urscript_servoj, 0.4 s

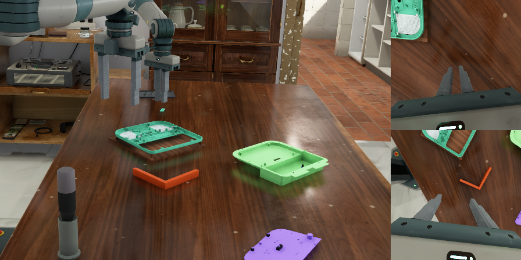R joints 84 67 -87 130 -93 90 4, 454 -334 235, 0 0 -100, 86 -50 0, 86. L joints 77 45 -102 108 -106 73 -61, 548 236 70, 0 -1 -100, -80 60 0, 19. Torso joints 762. Base. Camera 600 -1763 654, 4 94 -33, 100 -3 4
servoj([1.4686, 1.1642, -1.5144, 2.2714, -1.6313, 1.5632, 0.0622]) # right
rq_move(84) # right
servoj([1.3420, 0.7815, -1.7769, 1.8798, -1.8481, 1.2714, -1.0578]) # left
rq_move(217) # left
set_torso([0.762])
set_base([0.000, 0.000, 0.0000])

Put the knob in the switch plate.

servoj([1.4685, 1.1633, -1.5146, 2.2693, -1.6306, 1.5638, 0.0611]) # right
servoj([1.2771, 0.8696, -1.7458, 1.8146, -1.8697, 1.2346, -0.7769]) # left
